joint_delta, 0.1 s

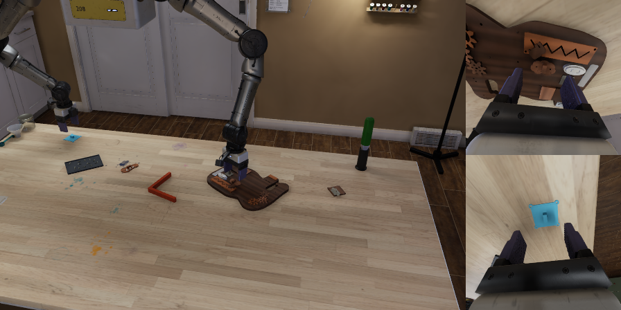R joints 4 54 -108 99 -15 -47 30, -42 -319 833, 0 -1 -100, -99 15 0, 68. L joints -7 62 -58 78 51 -27 -7, 162 515 825, 1 0 -100, -56 -83 -1, 68. Torso joints 718. Base. Camera 1515 805 1780, -83 -18 -53, -21 98 0

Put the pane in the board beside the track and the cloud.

R490480504463494515526500 L500499500499501500499500 B500500500
